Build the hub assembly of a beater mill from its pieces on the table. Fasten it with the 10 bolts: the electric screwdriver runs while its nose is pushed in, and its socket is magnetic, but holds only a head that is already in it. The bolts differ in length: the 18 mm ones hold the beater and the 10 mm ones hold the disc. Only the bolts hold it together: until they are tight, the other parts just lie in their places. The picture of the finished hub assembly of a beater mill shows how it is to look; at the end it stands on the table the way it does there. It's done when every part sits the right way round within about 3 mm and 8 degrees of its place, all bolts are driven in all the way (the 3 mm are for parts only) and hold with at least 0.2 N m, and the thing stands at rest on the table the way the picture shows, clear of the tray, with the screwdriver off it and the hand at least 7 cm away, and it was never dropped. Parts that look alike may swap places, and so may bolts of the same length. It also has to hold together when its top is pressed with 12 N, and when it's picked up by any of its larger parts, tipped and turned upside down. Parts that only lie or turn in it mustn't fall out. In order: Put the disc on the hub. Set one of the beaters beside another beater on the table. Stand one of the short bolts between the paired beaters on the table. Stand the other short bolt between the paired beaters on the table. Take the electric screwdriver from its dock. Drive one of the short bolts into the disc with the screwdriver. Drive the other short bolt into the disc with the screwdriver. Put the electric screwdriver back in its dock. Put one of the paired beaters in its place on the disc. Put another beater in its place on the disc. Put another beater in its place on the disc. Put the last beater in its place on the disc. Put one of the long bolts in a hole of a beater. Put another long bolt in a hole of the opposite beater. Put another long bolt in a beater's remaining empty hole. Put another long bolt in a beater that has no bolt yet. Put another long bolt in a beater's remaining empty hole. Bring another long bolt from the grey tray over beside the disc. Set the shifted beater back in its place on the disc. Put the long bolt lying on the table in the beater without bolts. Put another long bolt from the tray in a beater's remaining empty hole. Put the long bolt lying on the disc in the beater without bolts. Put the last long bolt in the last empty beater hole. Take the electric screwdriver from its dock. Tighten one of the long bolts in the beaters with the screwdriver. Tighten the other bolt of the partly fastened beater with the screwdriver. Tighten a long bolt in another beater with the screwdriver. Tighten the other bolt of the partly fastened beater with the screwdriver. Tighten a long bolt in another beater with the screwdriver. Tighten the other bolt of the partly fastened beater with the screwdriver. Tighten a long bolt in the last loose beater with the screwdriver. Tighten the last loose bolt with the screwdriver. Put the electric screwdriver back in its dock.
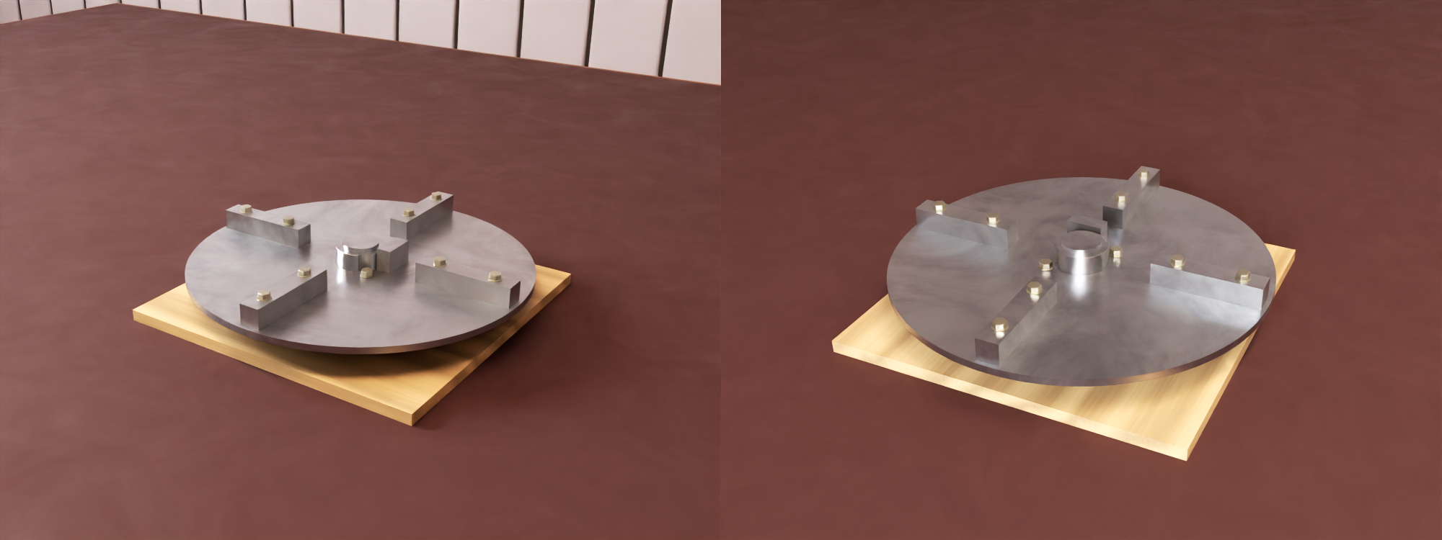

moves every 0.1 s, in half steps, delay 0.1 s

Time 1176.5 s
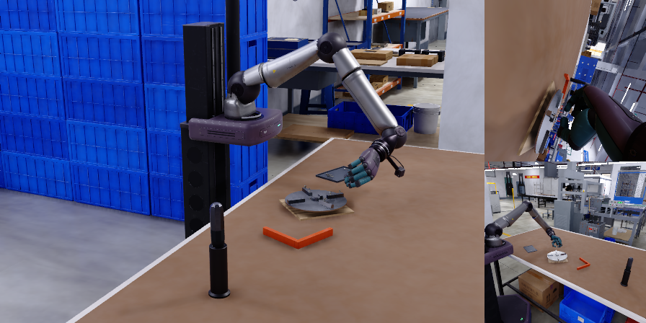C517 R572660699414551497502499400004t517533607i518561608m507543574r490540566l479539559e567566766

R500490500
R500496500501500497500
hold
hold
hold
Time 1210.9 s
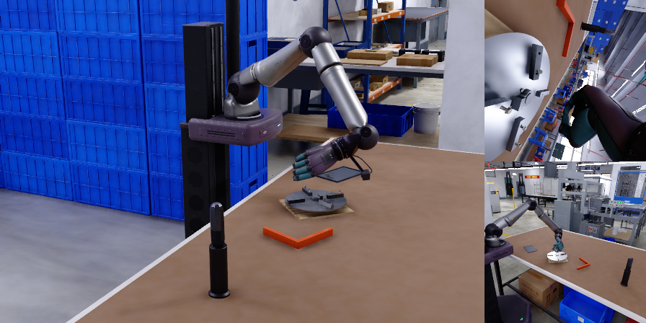C517 R533653694424545547449504414000t517539606i519552608m507543571r490541563l479540557e553561750

R475530463505506511500
R487532480
R494532492
R498528497e508526494
R498522501
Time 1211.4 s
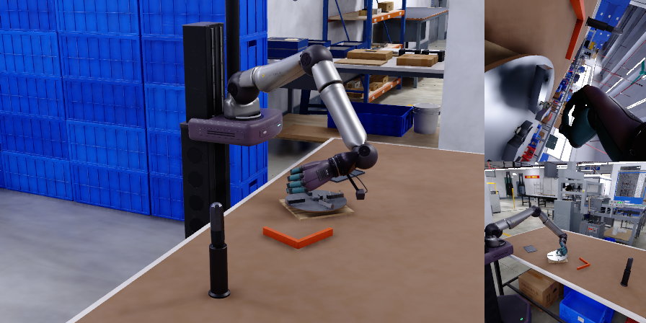C517 R529660687423538551446503416000t517539606i519552608m507543571r490541563l479540557e553574742

R499514503
R499508503
hold
hold
hold
hold
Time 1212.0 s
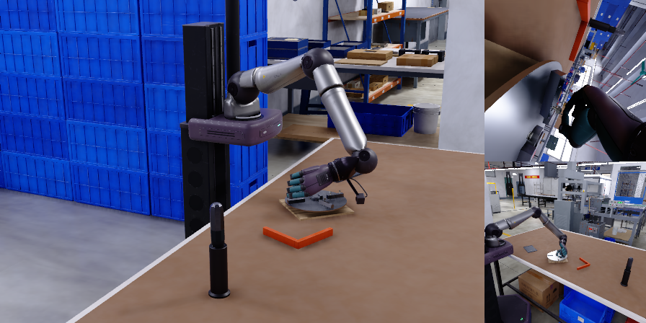C517 R529663687423539551446503416000t517540606i519552608m507543571r490541563l479540557e554577742

Ri500499499
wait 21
Rt501501499
hold
hold
Rt500501500
hold
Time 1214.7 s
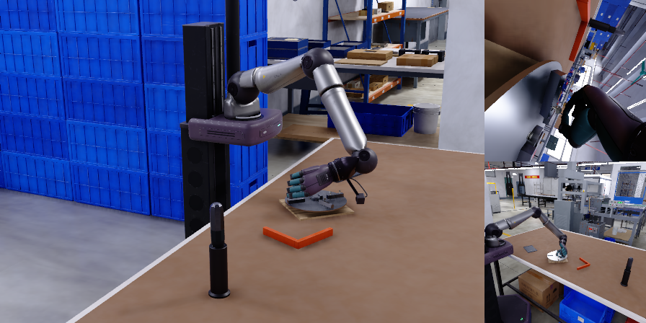C517 R529663687423539551446503416000t518540606i519552608m507543571r490541563l479540557e554577742

hold
hold
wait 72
Rt499501499
hold
hold
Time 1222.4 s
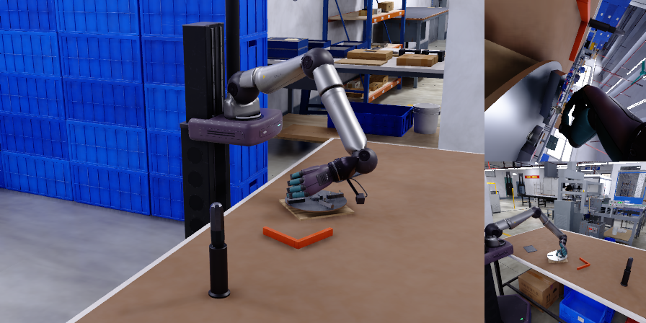C517 R529663687423539551446503416000t518540606i519553608m507543571r490541563l479540557e554577742

Rt500501500
hold
hold
hold
hold
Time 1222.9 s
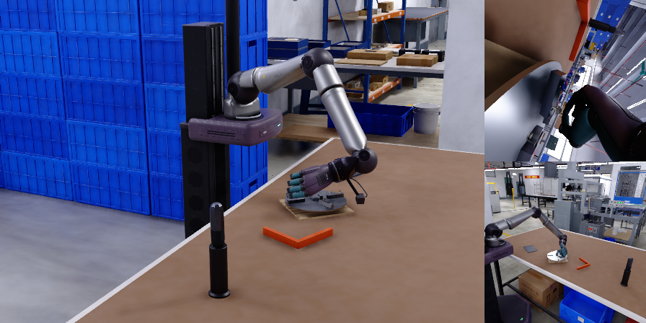C517 R529663687423539551446503416000t517540606i519553608m507543571r490541563l479540557e554577742

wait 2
R498504501
R499510503
R499512503
R501510502
hold
R498502501
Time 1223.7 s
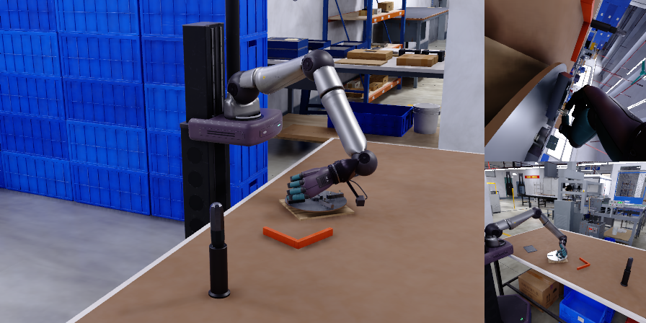C517 R529665688423539551446503416000t517540606i519553608m507543571r490541563l479540557e554578741

hold
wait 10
R500500500
R500504500
R501508502
hold
